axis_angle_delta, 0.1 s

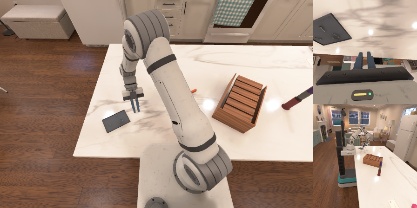R 374 264 88, -62 -15 -77, 28 -96 -4, 12. Base. Head 0 58. Camera -7 150 759, 53 0 -85, 0 -100 0

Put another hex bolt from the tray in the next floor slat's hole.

position: 0.4 4.7 -1.3; rotation: -0.31 0.88 -0.36 5.6
base: 0.0 0.0 0.0
